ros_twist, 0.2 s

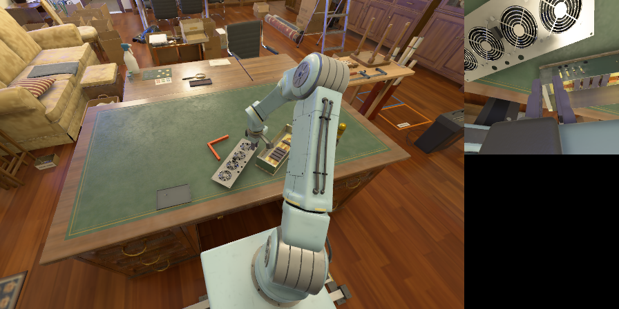R 556 -118 866, -2 -1 -100, 55 -84 0, 16. Base. Camera 14 161 1523, 62 -20 -76, -30 -95 0

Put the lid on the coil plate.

twist: {linear: {x: 0.050, y: 0.209, z: -0.072}, angular: {x: 0.00, y: 0.01, z: 0.34}}
gripper: {position: 0.016}
cmd_vel: {linear: {x: 0.000, y: 0.000}, angular: {z: 0.00}}
